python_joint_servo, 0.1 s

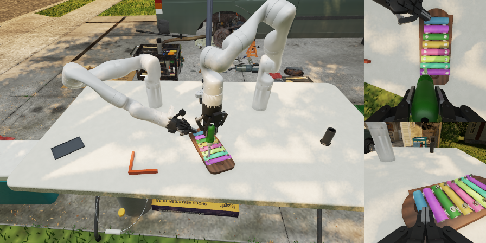R joints -41 81 -52 128 -43 9 153, 352 -73 44, -7 89 -46, 100 8 0, 0. L joints 20 43 -28 69 19 73 -72, 525 10 197, 0 0 -100, -41 91 0, 36. Camera 1209 -29 790, -78 -9 -62, -9 100 -3
right.servo_j([-0.714, 1.408, -0.914, 2.236, -0.757, 0.156, 2.676])
right.gripper.move(0.000)
left.servo_j([0.356, 0.747, -0.488, 1.203, 0.337, 1.271, -1.252])
left.gripper.move(0.036)

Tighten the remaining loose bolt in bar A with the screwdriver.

right.servo_j([-0.709, 1.412, -0.910, 2.234, -0.758, 0.142, 2.676])
left.servo_j([0.360, 0.669, -0.497, 1.329, 0.317, 1.218, -1.296])
left.gripper.move(0.026)
